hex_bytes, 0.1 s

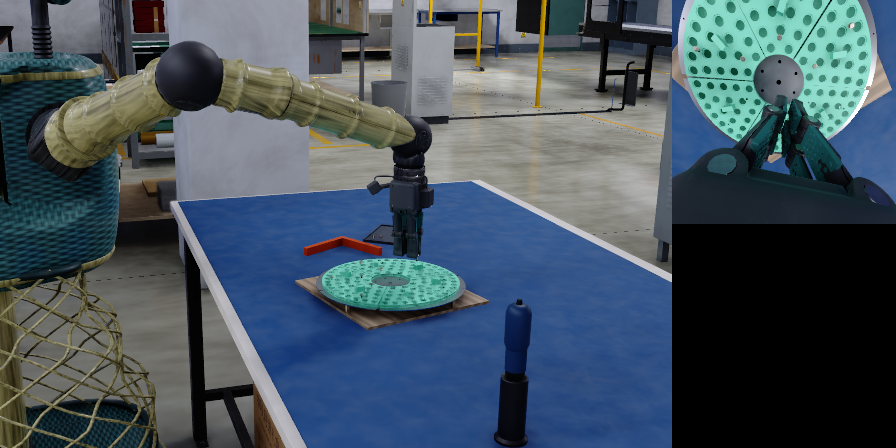R 148 546 1735, 0 100 1, 43 -1 90, 6. Base. Camera 646, 0 27 96, 100 0 0

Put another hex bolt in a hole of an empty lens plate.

7AE7B67FF8007F7980F58800800800
